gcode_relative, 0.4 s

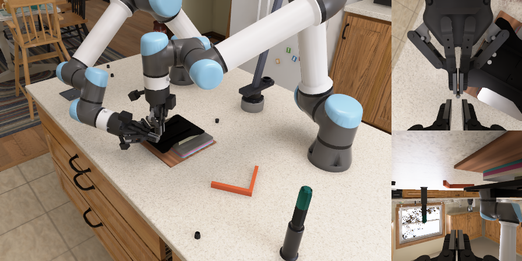R 556 38 114, -50 85 -16, -86 -50 1, 2. L 542 67 163, 0 0 -100, -87 -50 0, 14. Camera 1036 817 761, -54 -62 -57, -76 65 1

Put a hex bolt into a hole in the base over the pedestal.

T1 G91 G1 X0.1 Y0.0 Z0.0 A0.0 B0.0 C0.0 S0.0
T2 G91 G1 X-1.6 Y-0.8 Z-8.5
